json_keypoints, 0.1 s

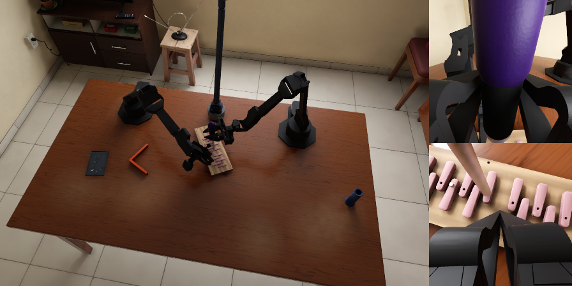R 302 21 29, -43 38 -82, 66 75 0, 0. L 279 -2 177, 41 -91 -4, -91 -41 -1, 29. Camera 1114 200 1395, -54 -10 -83, -18 98 -1
{"right": {"points": [354.0, -25.0, 126.8, 295.4, 13.4, 28.9, 308.5, 28.5, 29.0]}, "left": {"points": [229.4, 107.2, 180.9, 256.3, -12.2, 176.4, 301.4, 8.2, 176.7]}}

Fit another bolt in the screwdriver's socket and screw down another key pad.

{"right": {"points": [354.1, -25.0, 126.8, 295.4, 13.4, 28.9, 308.6, 28.4, 28.9]}, "left": {"points": [229.5, 107.0, 187.2, 261.0, -10.4, 184.8, 296.9, 5.8, 185.0]}}
